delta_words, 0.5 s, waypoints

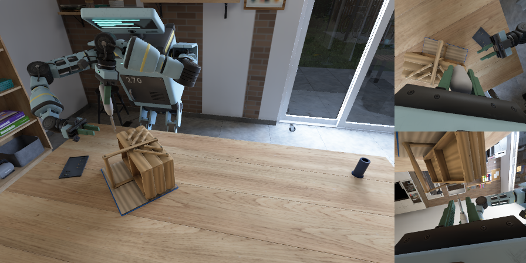R -468 518 811, 98 3 -21, 21 0 98, 26. L -360 345 767, -20 97 -15, -60 0 80, 33. Base. Camera 1468, 0 54 84, 100 0 0

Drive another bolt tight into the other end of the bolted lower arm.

R right 0 tipaway 0 L right 100 down 6 near 42 tipaway 0 close 33 B500500500
